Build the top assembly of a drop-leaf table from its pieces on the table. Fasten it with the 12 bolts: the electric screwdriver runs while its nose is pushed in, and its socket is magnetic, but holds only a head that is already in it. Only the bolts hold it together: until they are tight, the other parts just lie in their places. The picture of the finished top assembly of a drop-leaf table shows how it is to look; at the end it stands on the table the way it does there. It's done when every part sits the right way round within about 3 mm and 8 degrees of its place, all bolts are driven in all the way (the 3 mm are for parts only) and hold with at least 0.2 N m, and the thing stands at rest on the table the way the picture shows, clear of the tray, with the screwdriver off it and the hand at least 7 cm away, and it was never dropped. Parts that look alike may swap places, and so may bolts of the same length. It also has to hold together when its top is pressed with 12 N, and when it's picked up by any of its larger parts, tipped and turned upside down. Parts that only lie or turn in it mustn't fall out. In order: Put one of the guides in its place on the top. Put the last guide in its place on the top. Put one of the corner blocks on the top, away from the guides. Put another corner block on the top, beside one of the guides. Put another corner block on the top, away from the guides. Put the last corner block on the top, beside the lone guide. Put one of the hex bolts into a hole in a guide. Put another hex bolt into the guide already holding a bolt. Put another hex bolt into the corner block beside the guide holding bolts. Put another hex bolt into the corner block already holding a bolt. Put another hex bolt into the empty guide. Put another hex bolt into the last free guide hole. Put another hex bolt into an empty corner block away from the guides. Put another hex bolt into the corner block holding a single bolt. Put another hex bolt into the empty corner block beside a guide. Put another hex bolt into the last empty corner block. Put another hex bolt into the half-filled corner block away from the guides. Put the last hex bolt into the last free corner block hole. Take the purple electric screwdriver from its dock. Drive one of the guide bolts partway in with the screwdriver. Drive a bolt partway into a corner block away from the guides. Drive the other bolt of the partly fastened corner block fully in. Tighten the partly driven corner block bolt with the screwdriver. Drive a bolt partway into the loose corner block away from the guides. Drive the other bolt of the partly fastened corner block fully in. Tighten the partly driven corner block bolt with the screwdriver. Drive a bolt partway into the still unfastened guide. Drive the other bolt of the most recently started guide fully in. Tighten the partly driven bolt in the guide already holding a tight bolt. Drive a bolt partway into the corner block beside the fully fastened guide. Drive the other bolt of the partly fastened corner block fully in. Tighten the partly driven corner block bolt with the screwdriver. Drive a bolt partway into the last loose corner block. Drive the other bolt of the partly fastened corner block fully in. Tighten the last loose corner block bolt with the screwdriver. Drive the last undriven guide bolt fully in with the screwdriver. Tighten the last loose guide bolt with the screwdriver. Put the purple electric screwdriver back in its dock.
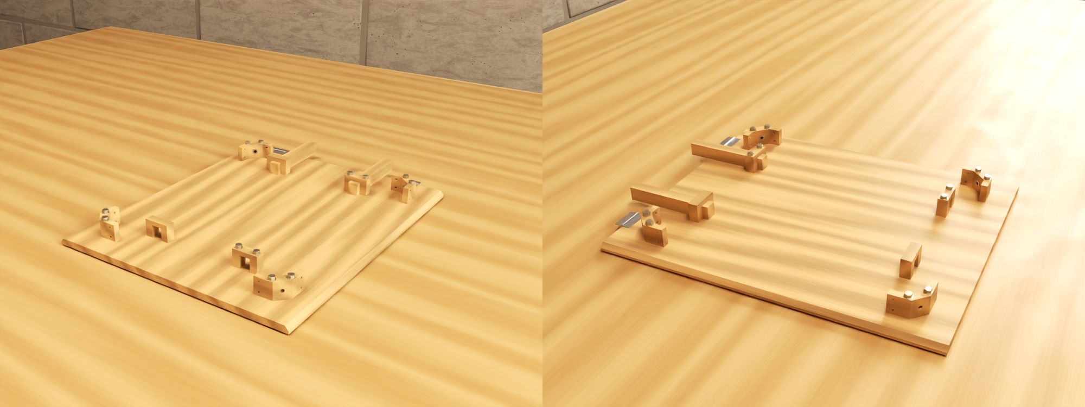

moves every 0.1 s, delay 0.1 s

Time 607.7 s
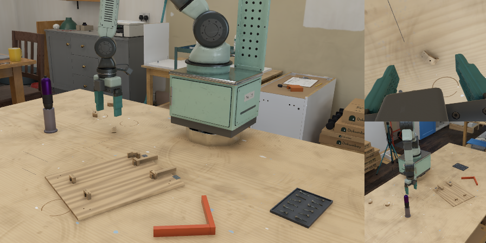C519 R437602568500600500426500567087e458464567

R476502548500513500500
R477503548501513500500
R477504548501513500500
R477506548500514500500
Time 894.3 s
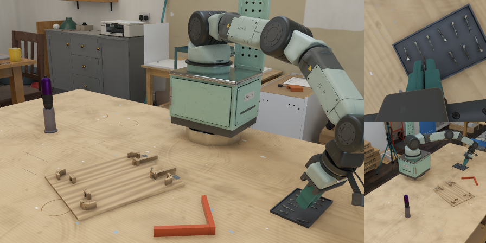C519 R572612436476589538584500554006e566526483

R489486507495482496500
R488489508495480495500
R486490509495479494500
R485491509494476493500
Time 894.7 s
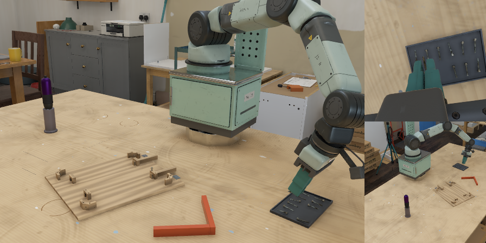C519 R567607439474593525567499574006e569505488

R483492510494474492500
R480492511495472490500
R477492512496471489500
R477494513498470489500
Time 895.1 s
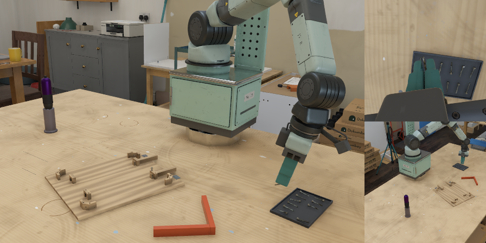C519 R560603443480598508535500594006e565488493

R478495513499470489500
R476496512500470488500
R476496511501471488500
R476497511502471489500
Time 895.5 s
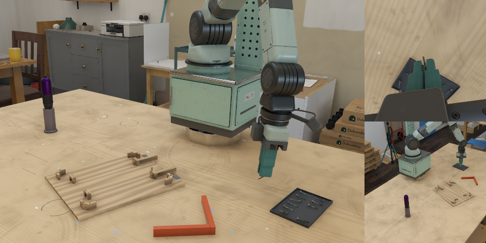C519 R550602449495600501493499600006e548476493

R475498512503470489500
R475499512505470489500
R474499511506470489500
R474499510507470490500
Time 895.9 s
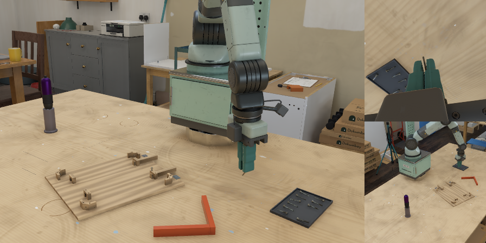C519 R540601454509599506452499588006e525473492

R474499510508469491500e451514498
R474499510509469492500
R474499509510470493500
R474500509511470494500
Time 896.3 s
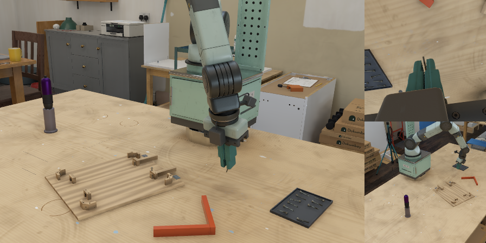C519 R530600458515596523419498559006e505478491

R475501509511470495500
R475500509511470496500
R476500509512470498500
R477500509512470500500
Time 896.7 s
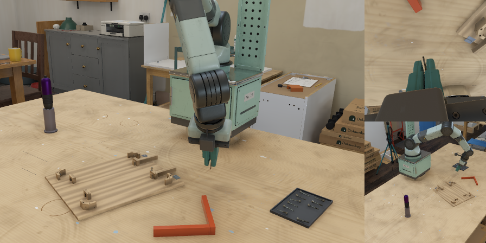C519 R519600461508590543402499520006e498486489

R477501508512470501500
R477502508511470502500
R477502508512469503500
R477502508511470504500
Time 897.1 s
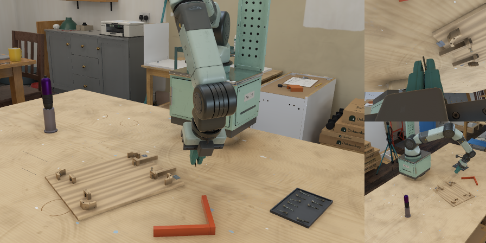C519 R510601465485582556403498477006e500492485

R478502508511470505500
R479503508509471506500
R479504508509471507500e516505495
R482505507507474507500
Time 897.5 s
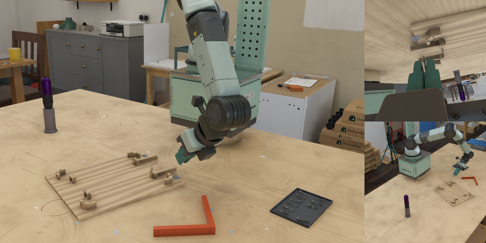C519 R501601468456571555421498439006e507495482

R484506507506476508500
R486506506505478507500
R487506506504481506500
R490507505503482506500
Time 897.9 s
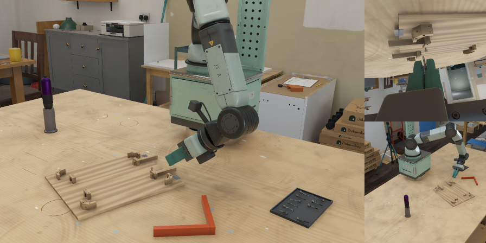C519 R494604471433561542446498416006e513496480

R493508503502485506500
R496508502502489504500
R498506501501494502500
hold
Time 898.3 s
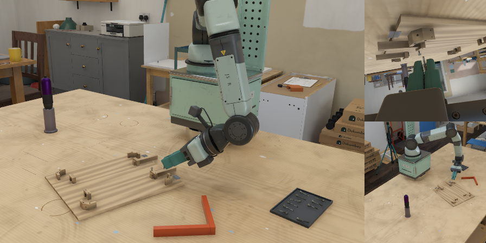C519 R491607472422555530463498407006e519498479

hold
R500500500
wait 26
R500494500
R501488500
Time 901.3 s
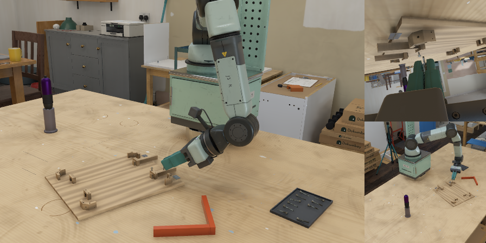C519 R491607472422555529464497407006e520499479

R512489495499500497500
R527495489498500494500e502492503
R536498484496501489500
R536499484495501486500
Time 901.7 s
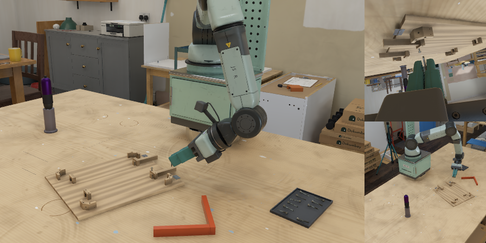C519 R498604469425560528464497407006e520495480

R536499484494500483500
R537498484493500482500
R541498483492501479500
R544499482492501478500
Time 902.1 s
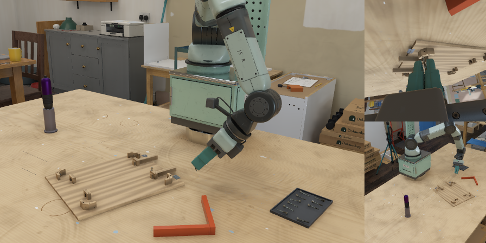C519 R513603462442578522462498407006e519489482

R546499481491501477500e484490507
R548498479490501476500
R549499479490501475500
R549500479490501476500
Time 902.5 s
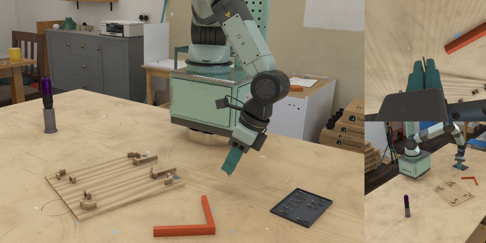C519 R533602454471595511460498408006e513485485

R548501480490501476500
R548502480490501475500
R544504481491501477500
R541506483491501478500e485516496
